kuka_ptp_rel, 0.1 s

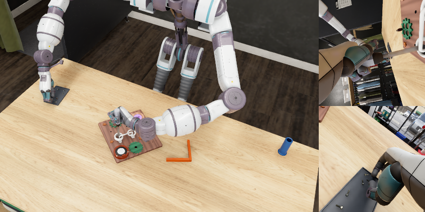R joints 58 82 -73 94 -67 20 145, 584 -540 776, 1 12 -99, 92 39 6, 3, tips 24 41 134, 27 75 135, 8 54 93. L joints 70 34 -68 87 -40 50 19, 693 -94 930, 46 -83 -30, 84 52 -14, 0, tips 83 -118 98, 31 -41 81, 7 -45 72. Torso joints 502. Base. Camera 1550 543 2149, -64 -26 -72, -42 90 5

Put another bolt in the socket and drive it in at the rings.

R: PTP_REL {A1 -0.27, A2 -0.27, A3 -0.11, A4 -0.12, A5 -0.08, A6 -0.39, A7 -0.07}
R: GRIP(2.9)
L: PTP_REL {A1 0.00, A2 -0.17, A3 0.01, A4 -0.28, A5 0.01, A6 0.10, A7 -0.11}
